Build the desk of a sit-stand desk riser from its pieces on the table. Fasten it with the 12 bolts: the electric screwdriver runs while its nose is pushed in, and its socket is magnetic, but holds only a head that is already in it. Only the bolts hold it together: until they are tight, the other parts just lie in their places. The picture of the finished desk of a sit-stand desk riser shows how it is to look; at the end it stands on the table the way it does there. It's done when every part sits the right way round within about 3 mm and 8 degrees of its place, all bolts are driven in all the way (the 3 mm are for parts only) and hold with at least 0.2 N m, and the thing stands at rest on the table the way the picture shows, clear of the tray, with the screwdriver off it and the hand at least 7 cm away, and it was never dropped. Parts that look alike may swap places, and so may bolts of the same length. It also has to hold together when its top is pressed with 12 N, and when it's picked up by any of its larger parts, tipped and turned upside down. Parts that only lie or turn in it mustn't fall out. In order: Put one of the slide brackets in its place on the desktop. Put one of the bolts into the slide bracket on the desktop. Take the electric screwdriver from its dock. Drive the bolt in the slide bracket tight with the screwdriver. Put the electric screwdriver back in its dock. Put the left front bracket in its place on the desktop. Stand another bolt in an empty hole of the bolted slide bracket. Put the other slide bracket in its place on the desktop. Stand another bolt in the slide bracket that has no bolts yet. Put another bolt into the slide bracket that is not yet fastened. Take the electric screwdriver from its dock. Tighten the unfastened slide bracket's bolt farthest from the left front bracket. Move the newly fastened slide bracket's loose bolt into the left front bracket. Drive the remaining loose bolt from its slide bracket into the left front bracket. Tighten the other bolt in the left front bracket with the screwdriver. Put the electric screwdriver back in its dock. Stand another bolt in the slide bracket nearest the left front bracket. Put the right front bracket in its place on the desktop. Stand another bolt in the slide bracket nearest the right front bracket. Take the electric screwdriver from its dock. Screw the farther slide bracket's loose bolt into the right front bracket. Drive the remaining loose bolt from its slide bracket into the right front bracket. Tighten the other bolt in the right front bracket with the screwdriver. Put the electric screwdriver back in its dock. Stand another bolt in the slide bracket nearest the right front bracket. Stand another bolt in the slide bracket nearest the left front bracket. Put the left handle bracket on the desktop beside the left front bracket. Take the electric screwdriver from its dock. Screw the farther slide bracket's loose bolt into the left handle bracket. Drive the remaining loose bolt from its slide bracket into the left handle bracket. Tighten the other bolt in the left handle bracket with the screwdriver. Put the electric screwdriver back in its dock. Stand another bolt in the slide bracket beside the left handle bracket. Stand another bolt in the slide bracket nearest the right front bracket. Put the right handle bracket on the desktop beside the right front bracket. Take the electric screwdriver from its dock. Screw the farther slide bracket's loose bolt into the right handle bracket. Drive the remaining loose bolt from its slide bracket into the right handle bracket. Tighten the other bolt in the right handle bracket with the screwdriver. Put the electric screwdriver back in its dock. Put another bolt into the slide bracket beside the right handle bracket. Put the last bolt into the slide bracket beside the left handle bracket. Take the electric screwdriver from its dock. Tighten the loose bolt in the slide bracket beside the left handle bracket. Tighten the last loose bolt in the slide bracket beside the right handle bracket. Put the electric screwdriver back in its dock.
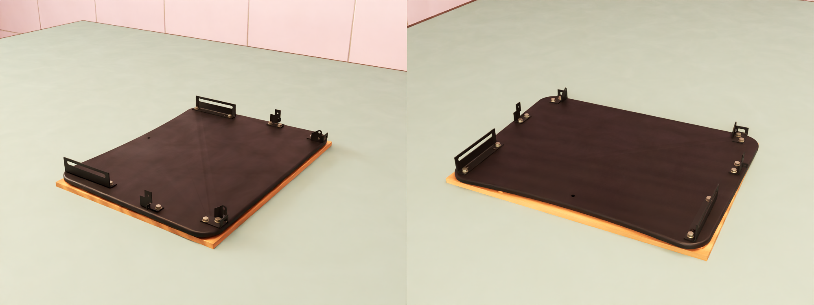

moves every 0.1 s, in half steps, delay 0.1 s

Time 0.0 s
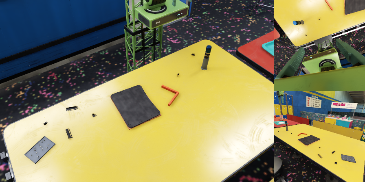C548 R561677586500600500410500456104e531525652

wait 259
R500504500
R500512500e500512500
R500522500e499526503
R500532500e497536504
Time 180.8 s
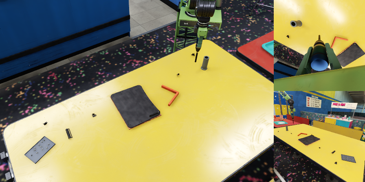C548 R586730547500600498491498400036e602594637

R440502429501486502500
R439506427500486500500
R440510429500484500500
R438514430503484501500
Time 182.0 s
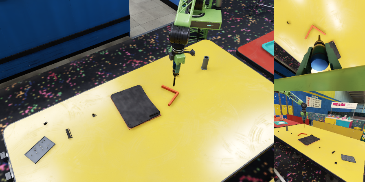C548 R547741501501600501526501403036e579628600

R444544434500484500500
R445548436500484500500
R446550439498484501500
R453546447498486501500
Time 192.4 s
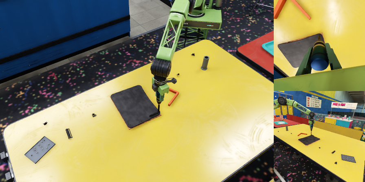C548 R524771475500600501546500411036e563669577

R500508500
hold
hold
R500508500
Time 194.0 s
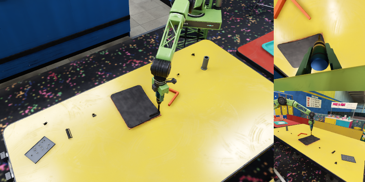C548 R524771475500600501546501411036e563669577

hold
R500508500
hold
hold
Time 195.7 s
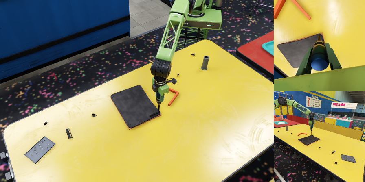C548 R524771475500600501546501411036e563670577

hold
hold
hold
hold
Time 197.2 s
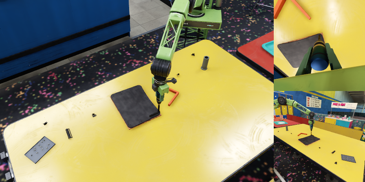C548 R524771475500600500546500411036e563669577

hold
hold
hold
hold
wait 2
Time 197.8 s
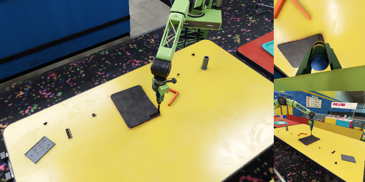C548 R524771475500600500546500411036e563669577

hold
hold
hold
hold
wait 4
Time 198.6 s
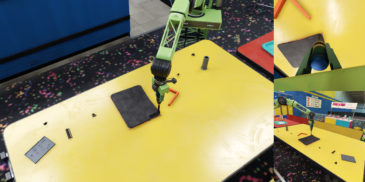C548 R524771475500600501546500411036e563669577

hold
hold
R501504502500500500500
hold
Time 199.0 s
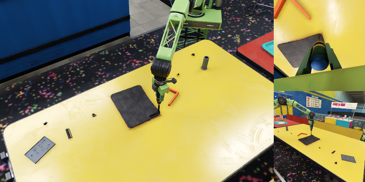C548 R524771475500600501546500411036e563669577

R504504503
R506504504500500500500
R508502503501500502500
R509504505501500502500
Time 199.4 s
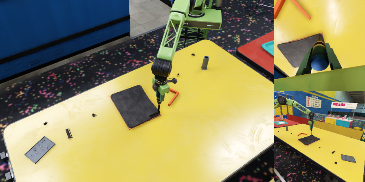C548 R525771475499600500546500411036e564667577

R509504505498500501500
R510502506498500501500
R512504506499500503500
R513504505499500503500
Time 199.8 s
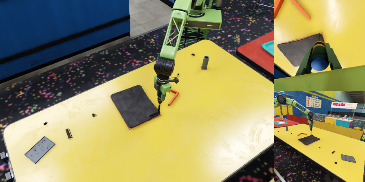C548 R526771476495600498546500411036e566664578

R514502507498500501500
R516506506499500503500
R517504507498500505500
R517506507497498504500
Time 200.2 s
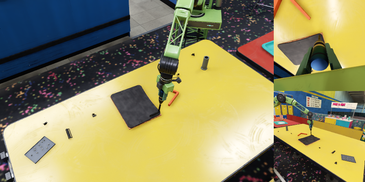C548 R528771477489599495546501411036e569660579

R515506508497498504500
R514506507495500504500
R515504508495500504500
R514506507497500504500
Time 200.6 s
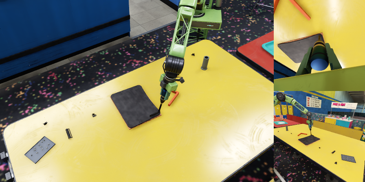C548 R531771478481598492546501411036e573655581

R514508507497500504500
R514508507495500504500
R514506507495500504500
R512504506497500504500
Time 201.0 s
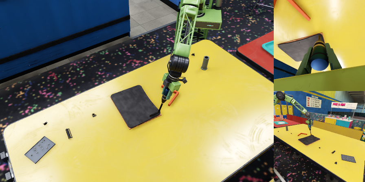C548 R533772479474596488546501411036e577652582

R508506503498500501500
R506506504498500501500
R506506504497500504500
R505504502497500504500
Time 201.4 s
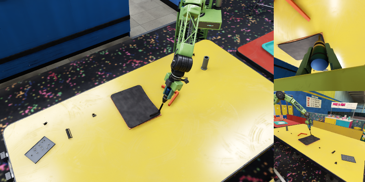C548 R534773480469594485546501411036e580650583

R503504501498500501500
R501504502498500501500
R500504500497500504500
hold
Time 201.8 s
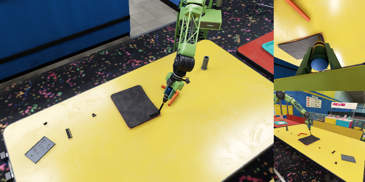C548 R535773480467593484545501411036e581649583

R497502499
hold
R498500501
R500498500
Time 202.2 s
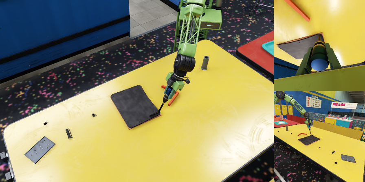C548 R535773480466592483545500411036e581648583

R500496500
R500492500
R501488502
R499488507498500501500
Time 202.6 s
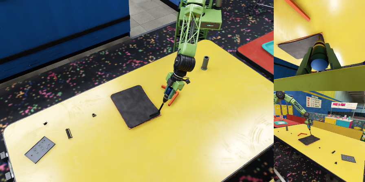C548 R535773480466592483545501411036e581648583

R497492508
R496494506
hold
hold
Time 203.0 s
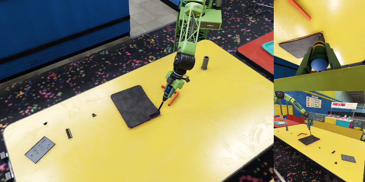C548 R535771482466592483545500411036e581646585

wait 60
R504488503
R509474505
R517456516
R526444532499500498500
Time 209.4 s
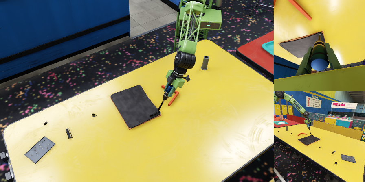C548 R536769482466592482545500411036e582644586

R538436546498500496500
R549438556499502494500
R554444561499502494500
R553446565499500494500
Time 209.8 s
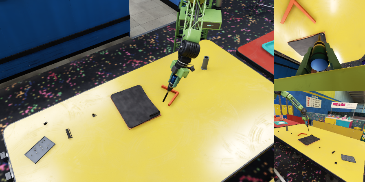C548 R543757491468593481545498411036e587631595

R555446569499500494500
R555450569499502494500
R555452569501502493500
R557454568501502493500
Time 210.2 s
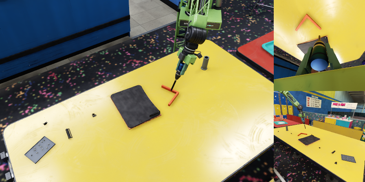C548 R555745506472594480544495411036e593616608

R560456571500502491500
R562458574502500490500
R561464577503500492500
R562474579503500492500
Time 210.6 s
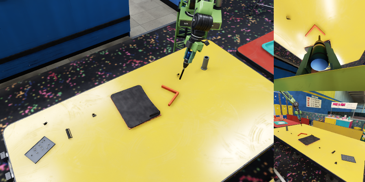C548 R568736521477595481543492410036e599604622

R564480578502502490500
R561484577504502489500
R561488577506500490500
R564492578506500490500
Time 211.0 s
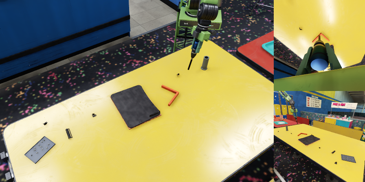C548 R581732538483597482542490410036e605595636

R566496582506502490500
R565502584506502490500
R566508582509500491500
R565514580511500490500
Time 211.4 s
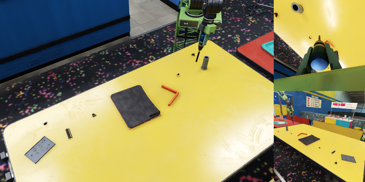C548 R595731555490598486541491409036e610588647

R565520575513500489500
R562524574513502489500
R557528568514502491500
R548530559512500492500
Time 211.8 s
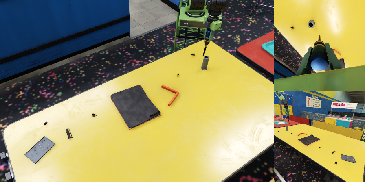C548 R609735572496600494540496408036e615586652

R532530540510500493500
R517528521
R505522506
hold
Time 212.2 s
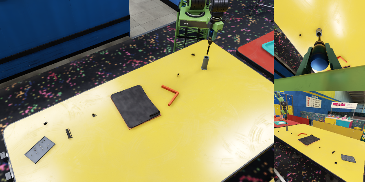C548 R616742581501600500539500408036e617586651

hold
hold
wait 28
R500502500
R501516502502500499500
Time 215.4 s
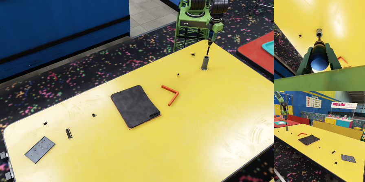C548 R617743581501600501539500408036e617587650

R503532501
R502548499
R500558500499500498500
R500564500
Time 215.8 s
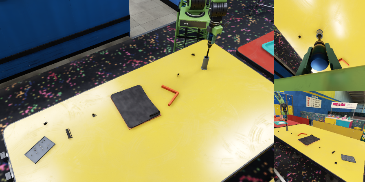C548 R617750581501600501539501408036e617590644

R501566502
R502566499
R500560500
R499546503
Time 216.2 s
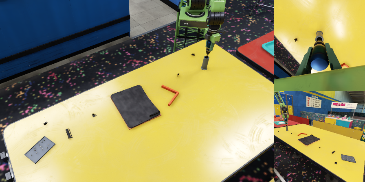C548 R617765581502600501539500408036e617597631

R499530503
R500520500
R501512497
hold
